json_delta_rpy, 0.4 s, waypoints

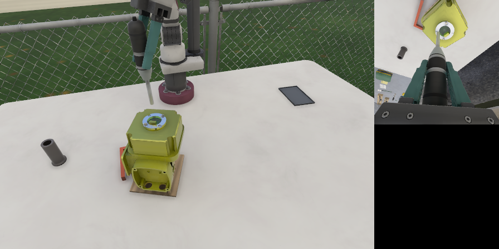R 402 -130 366, 16 -37 -92, 91 42 -1, 36. Camera 866 -125 561, -74 15 -65, 22 97 -4

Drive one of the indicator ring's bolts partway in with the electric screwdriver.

{"arm": {"position": {"x": 8.9, "y": 27.1, "z": -1.8}, "rotation": {"roll": -0.3, "pitch": -1.1, "yaw": -1.0}, "grip": 0.00}}
